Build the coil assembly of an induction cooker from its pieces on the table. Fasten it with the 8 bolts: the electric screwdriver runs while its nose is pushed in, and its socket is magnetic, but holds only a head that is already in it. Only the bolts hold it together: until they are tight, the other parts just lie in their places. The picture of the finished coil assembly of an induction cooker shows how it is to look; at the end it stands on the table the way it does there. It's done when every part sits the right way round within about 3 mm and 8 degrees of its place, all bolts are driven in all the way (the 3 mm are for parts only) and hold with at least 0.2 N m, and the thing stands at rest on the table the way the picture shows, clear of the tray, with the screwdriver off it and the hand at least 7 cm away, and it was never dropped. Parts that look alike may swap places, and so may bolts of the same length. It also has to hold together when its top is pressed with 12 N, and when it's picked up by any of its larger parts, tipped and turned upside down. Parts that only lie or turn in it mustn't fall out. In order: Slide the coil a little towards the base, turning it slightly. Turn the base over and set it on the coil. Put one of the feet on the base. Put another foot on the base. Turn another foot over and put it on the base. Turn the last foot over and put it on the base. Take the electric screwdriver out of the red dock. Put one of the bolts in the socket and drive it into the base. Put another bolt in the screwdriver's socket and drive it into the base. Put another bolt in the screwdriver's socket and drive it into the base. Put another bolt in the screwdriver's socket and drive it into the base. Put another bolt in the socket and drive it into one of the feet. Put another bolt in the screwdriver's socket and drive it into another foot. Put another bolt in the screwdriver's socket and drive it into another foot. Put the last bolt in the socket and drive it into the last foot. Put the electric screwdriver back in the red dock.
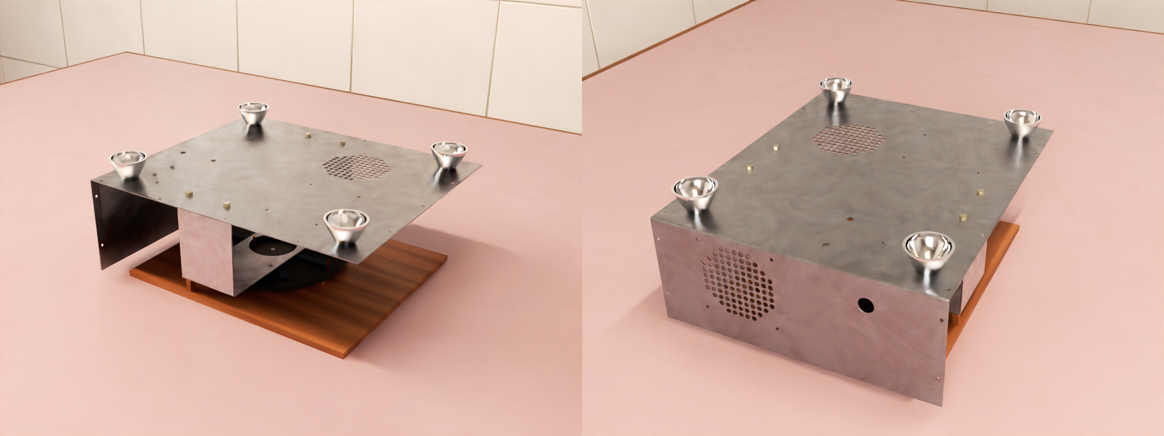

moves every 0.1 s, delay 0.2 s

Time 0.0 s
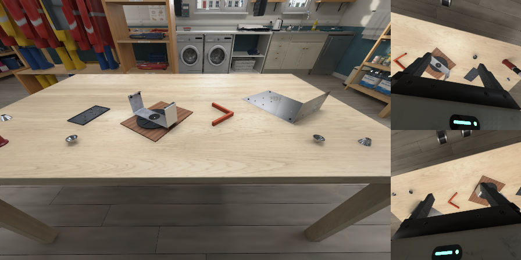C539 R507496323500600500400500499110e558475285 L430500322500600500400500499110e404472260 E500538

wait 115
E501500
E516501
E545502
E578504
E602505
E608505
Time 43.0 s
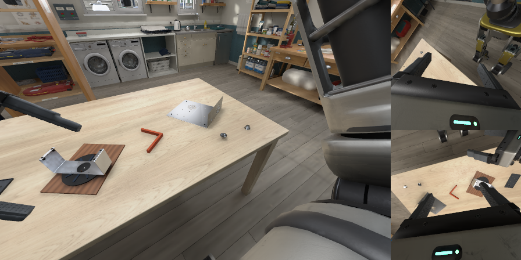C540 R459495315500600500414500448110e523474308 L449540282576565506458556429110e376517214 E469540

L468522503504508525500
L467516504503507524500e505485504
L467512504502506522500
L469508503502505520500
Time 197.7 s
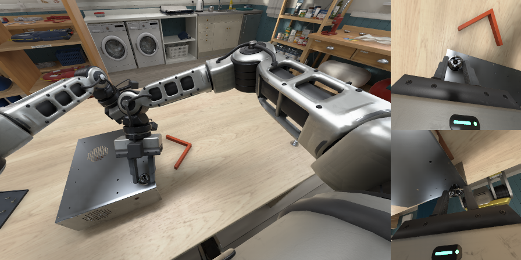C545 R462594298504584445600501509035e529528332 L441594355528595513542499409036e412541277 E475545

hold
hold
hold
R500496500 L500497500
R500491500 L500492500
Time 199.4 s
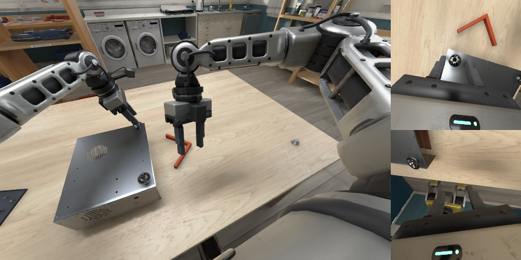C545 R498574312503591458574526562052e565517331 L441584355528595513542499409048e411536277 E475545

R551505519504477508500e544506478
R550506520505478508500
R549506521505477508500
R549507520504477507500
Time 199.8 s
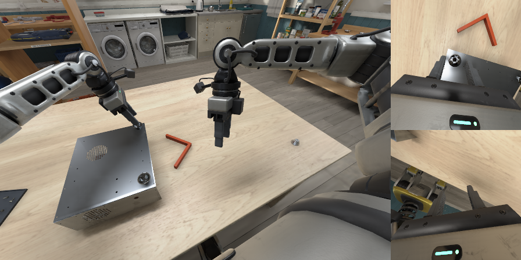C545 R520575321503594466544530585052e586520323 L441584355528595513542499409048e411536277 E475545

R549508520504477507500
R549509520505477507500
R550510520505477506500
R549511520505477505500
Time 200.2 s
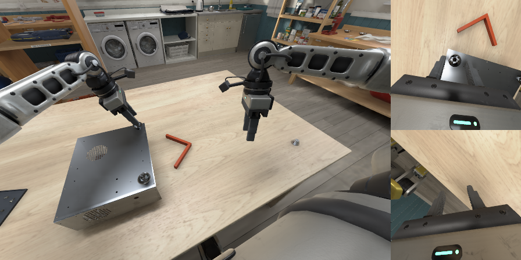C545 R542578330502596473509527596052e601525311 L441585355528595513542499409048e411536277 E475545

R548513519505476505500
R547515520505476505500
R548516519505477504500
R548517518505477504500
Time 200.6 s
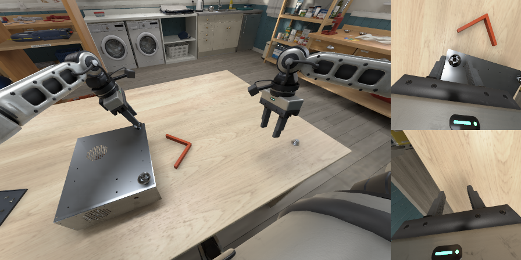C545 R563583338502598481473519594052e611528298 L441585355528595513542499409048e411536277 E475545

R547518518505476503500
R547519519505476503500
R547521518505476503500
R546523517505477502500
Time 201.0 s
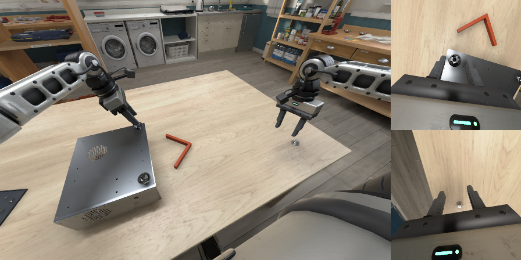C545 R584591346502599488441510580052e615529289 L441584355528595513542499409048e411536277 E475545

R543526517505477501500
R539529516505478501500
R532531513504482501500
R524532510503486501500
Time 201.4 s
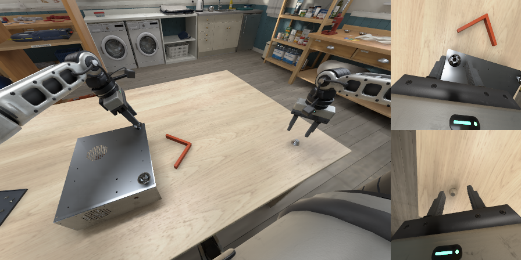C545 R604602354501600496417503556052e616529287 L441584355528595513542499409048e411536277 E475545

R514528506503490500500
R507522503502495500500
R502515502501498500500
R500509501
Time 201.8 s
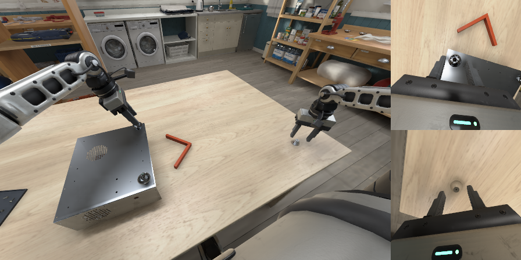C545 R613615357500600500408500540052e615530291 L441585355528595513542499409048e411536277 E475545

hold
hold
R500500501
hold
hold
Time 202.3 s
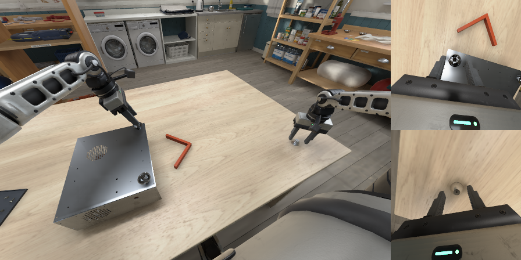C545 R613618358500600500408500539052e614530293 L441585355528595513542499409048e411536277 E475545

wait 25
R499502500
R499504500
R500506500
R500508500
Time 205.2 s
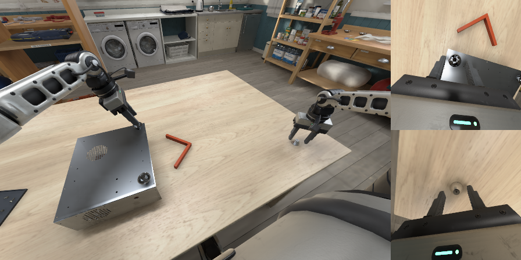C545 R613618358500600500408500539052e614530293 L441585355528595513542499409048e411536277 E475545

R500509500
R500508500
R500506500
R500503500
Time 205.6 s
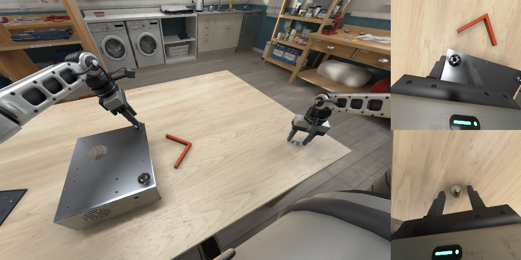C545 R613621358500600500408500539052e613531295 L441585355528595513542499409048e411536277 E475545

R500502500
hold
R500502500500500500482
hold
hold
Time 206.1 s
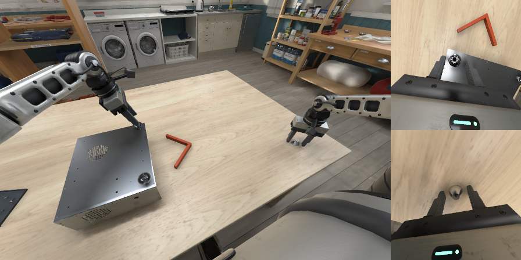C545 R613623358500600500408500539052e612531296 L441585355528595513542499409048e411536277 E475545

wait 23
R500501500 L500500501
R500498500
R498492500 L500499500500499500500
R495481499499500501500 L499496497500499499500
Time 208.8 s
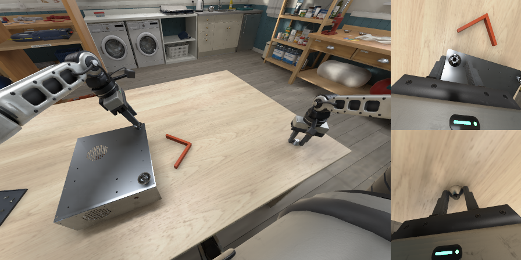C545 R613623358500600500408500539035e612531296 L441585355528595513542499409048e412536277 E475545

R489471498497500503500 L498491494500498498500
R482463498495500505500 L498484491500497497500
R475459496494499507500 L498479488499496496500
R469458494493499509500 L497477486499495495500
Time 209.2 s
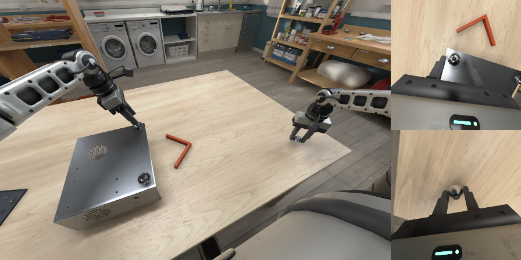C545 R611615358498600498408499539035e614530293 L441583354529595513544499410048e409536276 E475545

R465460492492499510500 L496476486499494494500
R460462492491498511500 L497477485499494493500
R456465492490498512500 L497479485499494493500
R454468492490499512500 L496480485498493493500
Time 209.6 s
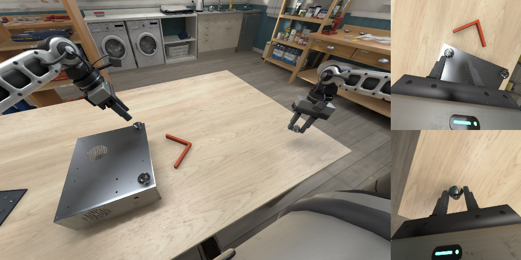C545 R598597355486598488408491538035e615529291 L439573348535592515551495414048e402534271 E475545

R453470492490499512500 L496481485498493493511
R451470492490498513500 L496482484498493493500
R449471491490498513500 L496483484497493492500
R449473491490499513500 L496484485497493492500
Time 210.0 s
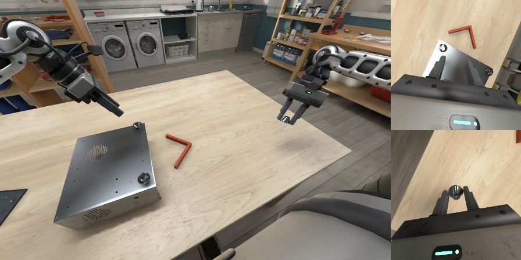C545 R578583351470592474410481538035e612528296 L438564341543589517558487420059e394533265 E475545

R449475491490499513500 L496485485497493492500
R450477491490499514500e489497515 L496485485497494492500
R450479491490499514500 L496485486497494492500
R449481491490499514500 L496486487497494492500
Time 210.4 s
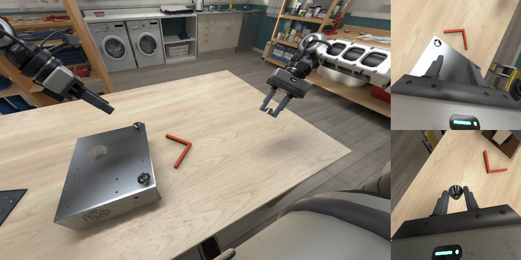C545 R556571348454579460414469540035e608528302 L436556335551584519565477427059e389533258 E475545

R448482491490499514500e486500517 L497489488497494492500
R447481491490499514500 L497488488497494492500e492504488
R447482491490499514500e484501517 L497489488496493492500
R447483491490500514500 L497490489496494492500e493505488
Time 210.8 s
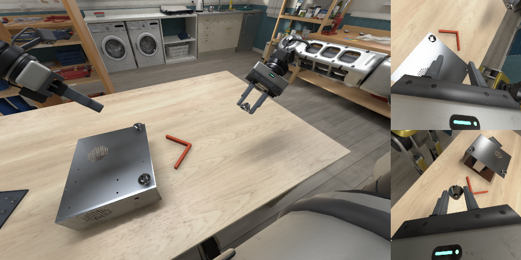C545 R533563343440561449420459544035e603529309 L434552329559578521568466435059e384534252 E475545

R447483490491500514500e481501517 L498490489496494491500
R447486490490500514500 L498493489495494491500e494506488
R446486491490500514500e476505518 L499491489496495492500
R448490491490500514500 L499495490496495492500
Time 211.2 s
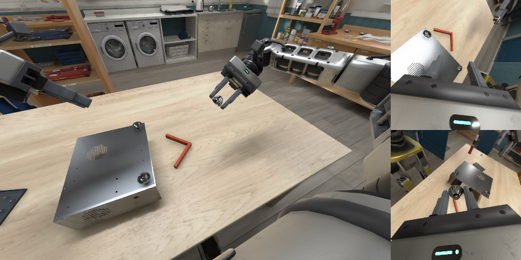C545 R510555339430539440429450550035e595530317 L433546324566572522569454444059e381534247 E475545

R448489492491500514500 L500494491496495492500
R449493491491500514500 L501497492495495492500
R449495490491501514500e468517514 L502498493495495491500
R449497489491501513500 L503500494496495492500
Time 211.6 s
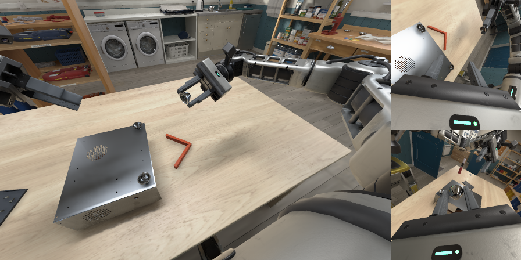C545 R487549335425515435440444557035e583534325 L433543319573565524567442453059e379536241 E475545

R450500488491500513500 L504503496496496492500
R451503487491500513500 L507505498496496492500
R454505487492501512500 L509508501495496493500
R461504487494501509500e466520499 L512509504496497494500
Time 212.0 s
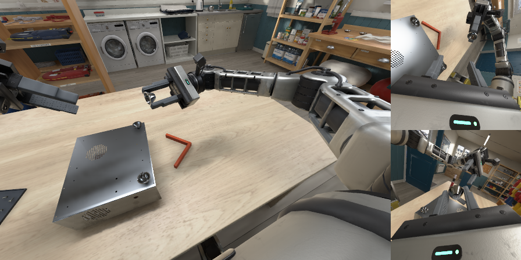C545 R464546330425490435451442565035e568542330 L434542317578557525562431462059e377538238 E475545

R470502489495501507500 L514510508498498496500
R480501492497501504500 L515509510499499498500
R488501495 L513507510
R494499497 L509504508500500499500
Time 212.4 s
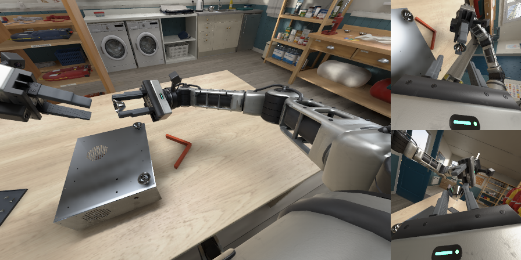C545 R447549324427473437460442571035e552553330 L439547318582551526557424468059e378542238 E475545

R497499499 L505502504
L502501502
R500500500
hold
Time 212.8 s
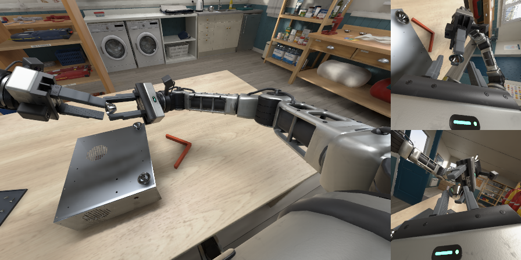C545 R444548323427471438461443572035e549554329 L443549322583550526556423469059e380544241 E475545

hold
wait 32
L501500500
L502500501
L503501502500499500500
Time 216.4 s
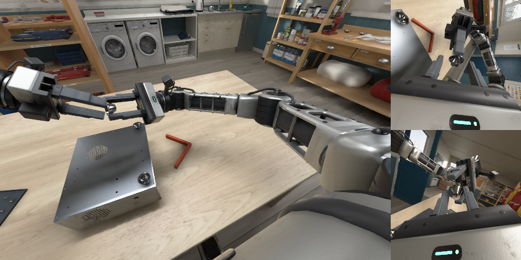C545 R444549323427472438461443572035e549554329 L443549322583550526556423469059e380544241 E475545

L503502503
L503502503
L502501503
hold
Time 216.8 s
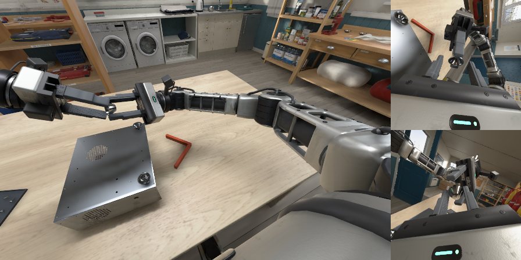C545 R444549323427472438461443572035e549554329 L445549323583550527556423469059e380544242 E475545

hold
L500500500500499500474
hold
hold
hold
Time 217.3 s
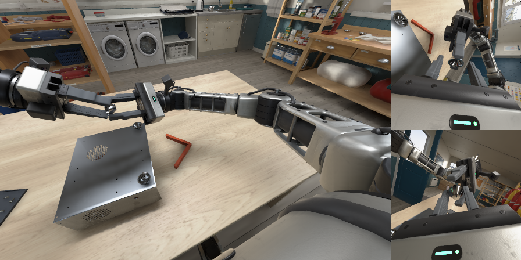C545 R444549323427472438461443572035e549554329 L445550323582550527556423470057e381544242 E475545

hold
R500500500500500501500
hold
hold
hold
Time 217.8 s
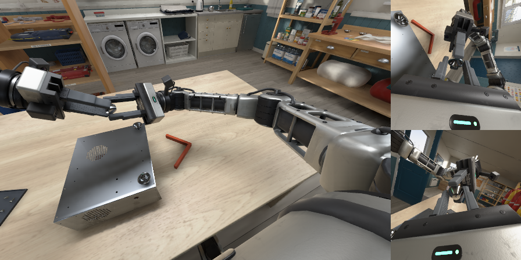C545 R444549323427471438461442572035e549554329 L445550323582550527557423470036e380544242 E475545

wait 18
R501500501500500500517 L499499499
R503501503 L498499498
R509502507502500499500 L495498495499500500500
R516503511505501498500 L490497491497499501500
R523502514510501496500e519483504 L485495485493498502500
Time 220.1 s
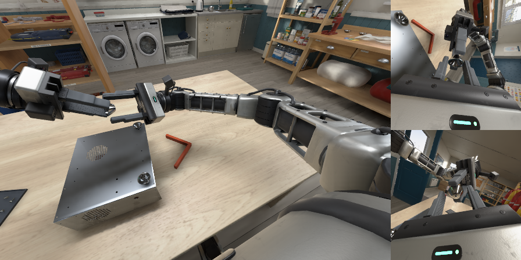C545 R444549323427471438461443572052e550554329 L445549323582550527557423470036e380544242 E475545

R528501515517501494500 L480494478487496502500
R531499515524500492500 L479496474482494503500
R531499512529499490500 L479499472479493504500
R529500510532498489500 L481503473477492505500
